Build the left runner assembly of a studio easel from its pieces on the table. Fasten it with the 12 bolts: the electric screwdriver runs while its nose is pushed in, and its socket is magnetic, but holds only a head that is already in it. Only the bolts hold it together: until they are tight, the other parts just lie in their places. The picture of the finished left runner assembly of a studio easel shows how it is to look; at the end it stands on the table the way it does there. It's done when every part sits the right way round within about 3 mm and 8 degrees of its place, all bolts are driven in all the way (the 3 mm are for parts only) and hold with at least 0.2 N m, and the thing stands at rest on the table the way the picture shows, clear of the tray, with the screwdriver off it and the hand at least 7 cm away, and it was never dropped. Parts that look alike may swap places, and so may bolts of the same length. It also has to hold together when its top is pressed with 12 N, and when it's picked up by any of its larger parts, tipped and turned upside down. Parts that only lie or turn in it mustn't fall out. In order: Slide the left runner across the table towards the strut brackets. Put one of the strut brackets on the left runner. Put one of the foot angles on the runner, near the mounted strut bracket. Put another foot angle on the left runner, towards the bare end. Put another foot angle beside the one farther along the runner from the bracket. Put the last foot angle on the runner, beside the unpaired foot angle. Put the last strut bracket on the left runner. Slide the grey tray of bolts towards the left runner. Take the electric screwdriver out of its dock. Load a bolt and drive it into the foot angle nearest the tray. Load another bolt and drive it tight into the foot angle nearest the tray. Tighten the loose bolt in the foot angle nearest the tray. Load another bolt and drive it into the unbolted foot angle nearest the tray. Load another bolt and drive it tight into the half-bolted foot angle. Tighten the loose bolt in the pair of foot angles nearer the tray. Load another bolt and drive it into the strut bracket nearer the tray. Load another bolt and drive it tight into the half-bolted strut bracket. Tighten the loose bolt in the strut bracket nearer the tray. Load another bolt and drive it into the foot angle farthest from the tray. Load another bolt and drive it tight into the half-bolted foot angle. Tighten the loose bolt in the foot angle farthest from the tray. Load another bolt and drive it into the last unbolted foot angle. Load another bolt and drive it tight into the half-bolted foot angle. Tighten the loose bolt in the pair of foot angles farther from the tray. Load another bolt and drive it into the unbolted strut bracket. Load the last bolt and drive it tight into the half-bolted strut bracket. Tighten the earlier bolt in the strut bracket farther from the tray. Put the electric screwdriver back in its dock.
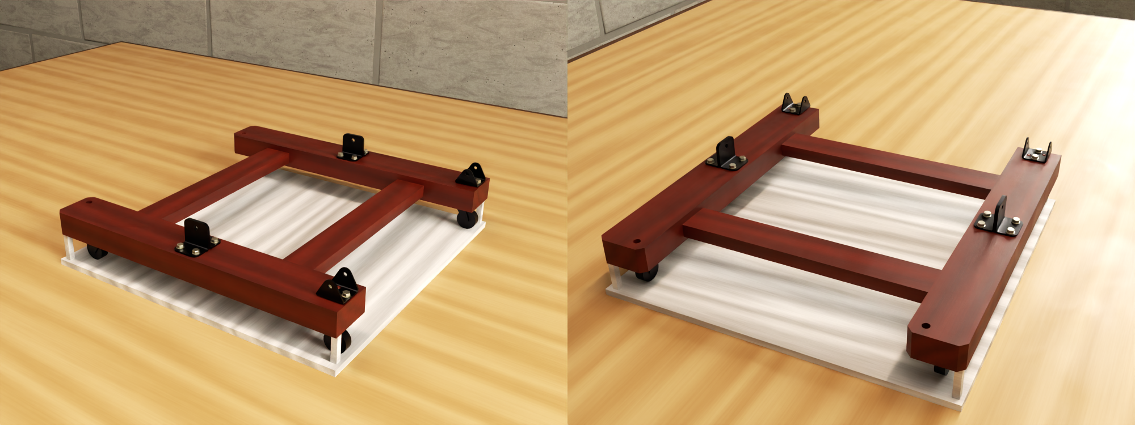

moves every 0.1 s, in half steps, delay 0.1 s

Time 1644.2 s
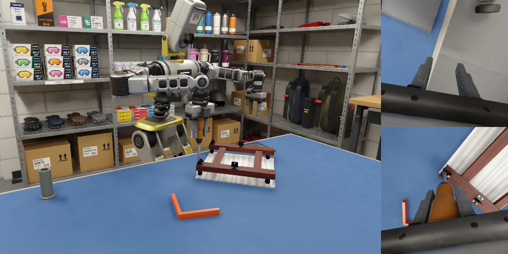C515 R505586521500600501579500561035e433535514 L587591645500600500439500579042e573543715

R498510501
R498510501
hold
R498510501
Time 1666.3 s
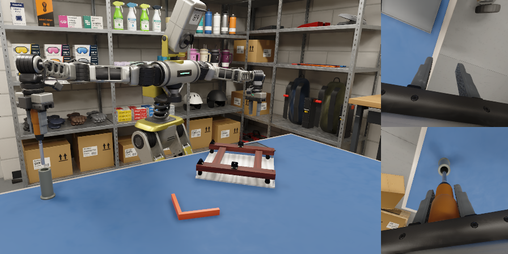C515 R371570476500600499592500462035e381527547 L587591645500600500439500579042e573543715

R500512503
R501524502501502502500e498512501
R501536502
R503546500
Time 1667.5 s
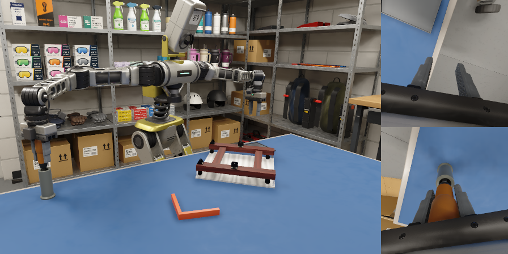C515 R371596477500600500592500461035e380533548 L587591645500600500439500579042e573544715

R503514503
R501508502
R500504500
R500502500
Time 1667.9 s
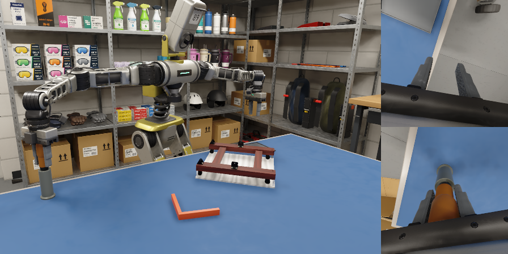C515 R372599477500600500592500461035e380534548 L587591645500600500439500579042e573543715

hold
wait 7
R500498500502500499529
R500500500
hold
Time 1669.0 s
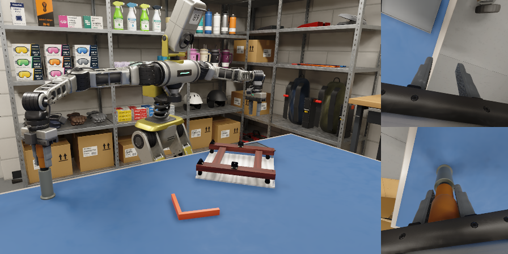C515 R372599477500600501592500461049e380534548 L587591645500600500439500579042e573543715

hold
hold
R500494500
R500484500
R500468503
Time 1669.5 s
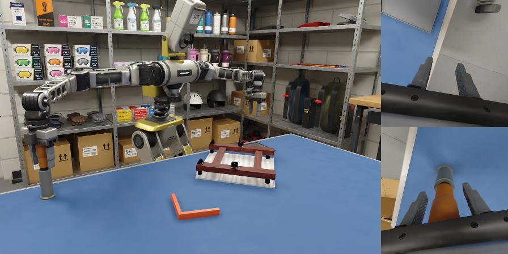C515 R372599477500600501592500461064e380534548 L587591645500600500439500579042e573543715

R500450503
R498436501
R500428500
R502428499e502490499
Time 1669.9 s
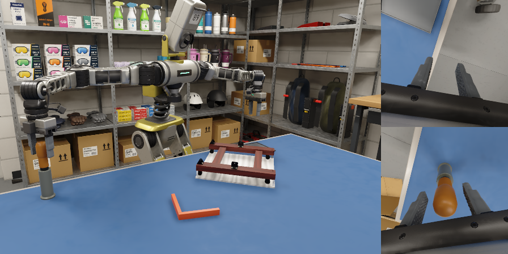C515 R372588477500600500592500461064e379531549 L587591645500600500439500579042e573543715

R500434500
R500450500
R499468498
R500484497
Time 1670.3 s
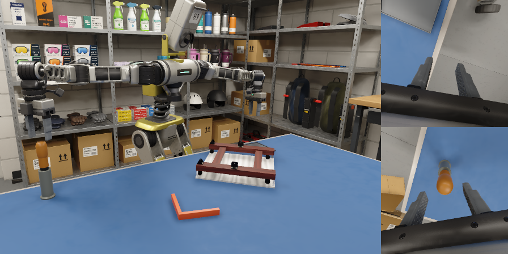C515 R372574477500600500592500461064e380529548 L587591645500600500439500579042e573542715

hold
R500500500
hold
hold
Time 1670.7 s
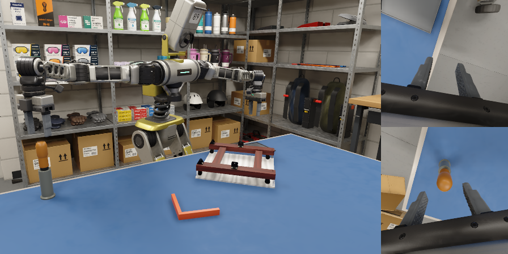C515 R372572477500600501592500461064e380528547 L587591645500600500439500579042e573543715

hold
hold
hold
hold
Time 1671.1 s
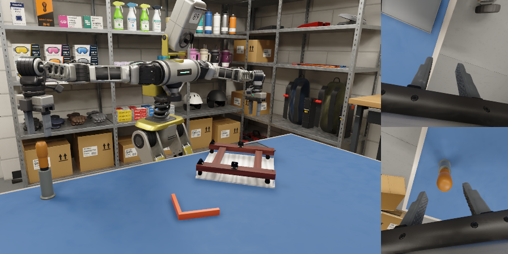C515 R372572477500600501592500461064e380528547 L587591645500600500439500579042e573542715

hold
hold
hold
hold
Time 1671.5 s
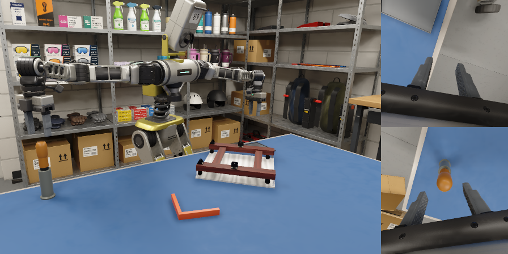C515 R372572477500600501592500461064e380528547 L587591645500600500439500579042e573542715

done
